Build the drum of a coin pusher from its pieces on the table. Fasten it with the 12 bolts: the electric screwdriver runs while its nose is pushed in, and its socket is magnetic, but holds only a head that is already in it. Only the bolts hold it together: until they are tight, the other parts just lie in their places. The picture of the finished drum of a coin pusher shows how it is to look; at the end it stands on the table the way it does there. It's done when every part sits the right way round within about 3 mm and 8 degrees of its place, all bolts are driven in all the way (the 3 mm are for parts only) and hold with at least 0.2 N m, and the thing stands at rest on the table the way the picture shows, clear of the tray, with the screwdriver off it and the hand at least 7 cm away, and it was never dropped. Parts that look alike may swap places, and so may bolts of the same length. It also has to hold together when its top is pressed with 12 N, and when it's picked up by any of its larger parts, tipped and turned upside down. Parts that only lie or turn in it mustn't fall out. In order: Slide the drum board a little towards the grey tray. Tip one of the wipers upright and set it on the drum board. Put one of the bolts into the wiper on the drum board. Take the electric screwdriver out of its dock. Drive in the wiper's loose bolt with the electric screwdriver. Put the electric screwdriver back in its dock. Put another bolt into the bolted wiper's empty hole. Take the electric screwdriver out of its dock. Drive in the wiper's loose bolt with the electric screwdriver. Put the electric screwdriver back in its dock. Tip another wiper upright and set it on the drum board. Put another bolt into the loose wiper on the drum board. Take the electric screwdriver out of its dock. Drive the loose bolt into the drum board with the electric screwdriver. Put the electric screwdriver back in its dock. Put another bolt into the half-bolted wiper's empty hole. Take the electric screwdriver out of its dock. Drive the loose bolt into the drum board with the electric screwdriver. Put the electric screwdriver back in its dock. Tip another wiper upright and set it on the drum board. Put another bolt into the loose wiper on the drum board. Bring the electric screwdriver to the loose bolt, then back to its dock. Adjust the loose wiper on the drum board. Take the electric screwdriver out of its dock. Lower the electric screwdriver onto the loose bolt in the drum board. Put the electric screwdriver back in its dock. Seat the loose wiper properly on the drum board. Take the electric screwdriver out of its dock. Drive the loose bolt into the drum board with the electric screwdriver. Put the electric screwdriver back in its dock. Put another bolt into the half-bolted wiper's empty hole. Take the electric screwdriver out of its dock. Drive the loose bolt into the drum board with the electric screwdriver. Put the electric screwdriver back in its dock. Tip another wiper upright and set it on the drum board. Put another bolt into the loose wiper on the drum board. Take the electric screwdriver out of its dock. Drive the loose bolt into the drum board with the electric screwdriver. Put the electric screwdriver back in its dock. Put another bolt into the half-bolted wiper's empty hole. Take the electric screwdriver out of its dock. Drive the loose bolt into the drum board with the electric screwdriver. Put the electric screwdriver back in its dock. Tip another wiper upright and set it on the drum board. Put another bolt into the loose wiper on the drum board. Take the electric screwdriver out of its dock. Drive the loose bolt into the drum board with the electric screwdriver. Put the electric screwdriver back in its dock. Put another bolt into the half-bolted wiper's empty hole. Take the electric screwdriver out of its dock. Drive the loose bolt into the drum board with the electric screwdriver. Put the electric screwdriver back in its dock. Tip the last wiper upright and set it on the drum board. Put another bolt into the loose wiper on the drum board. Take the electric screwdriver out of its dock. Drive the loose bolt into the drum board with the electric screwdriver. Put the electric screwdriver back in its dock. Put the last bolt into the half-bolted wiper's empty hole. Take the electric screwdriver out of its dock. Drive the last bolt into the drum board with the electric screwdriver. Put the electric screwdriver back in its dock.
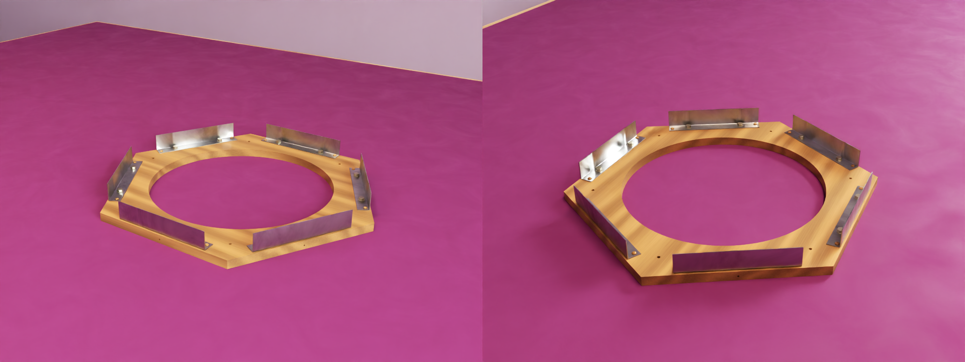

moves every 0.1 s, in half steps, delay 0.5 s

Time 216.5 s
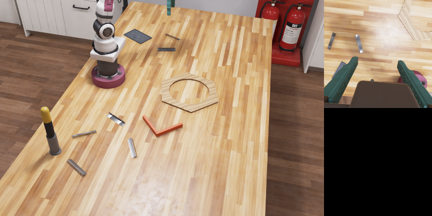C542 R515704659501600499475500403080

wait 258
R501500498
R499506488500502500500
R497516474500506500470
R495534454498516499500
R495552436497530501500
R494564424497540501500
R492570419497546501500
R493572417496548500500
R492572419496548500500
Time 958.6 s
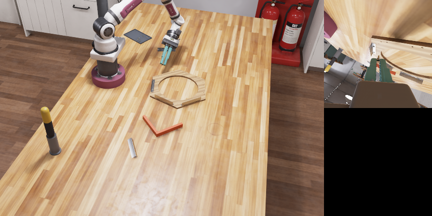C542 R507762621466550421592534482006

R482512398476512491500
R476528424
R477542451
R486542473
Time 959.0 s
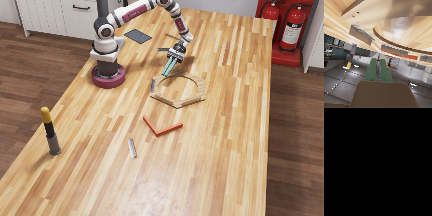C542 R508762600453534419588516456006

R494530488
R497516496
hold
hold
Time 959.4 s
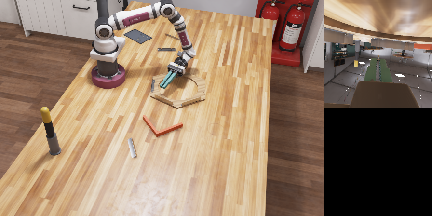C542 R505765580446524419583502445006

hold
hold
hold
hold
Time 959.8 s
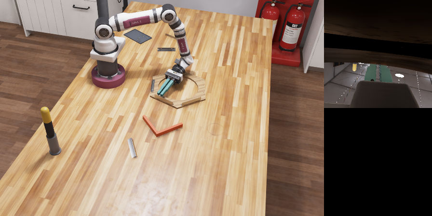C542 R503771576447524419584502445006

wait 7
R497502496
R494504495
R494504495
hold
R500502500
hold
R500504500
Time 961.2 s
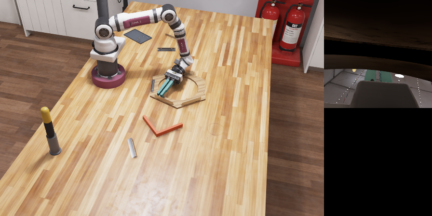C542 R502772576447524419584502445006

hold
R500504500
R502504501
R502504501
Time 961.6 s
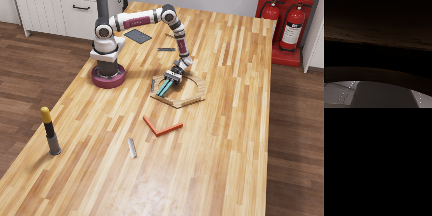C542 R502772575447524419584502445006

R502502501
R502504501
hold
hold
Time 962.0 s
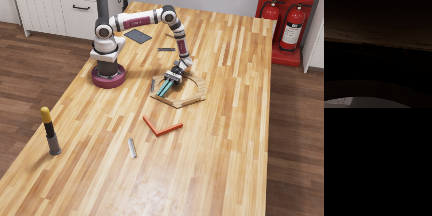C542 R502773575446524419584502445006

hold
hold
hold
hold
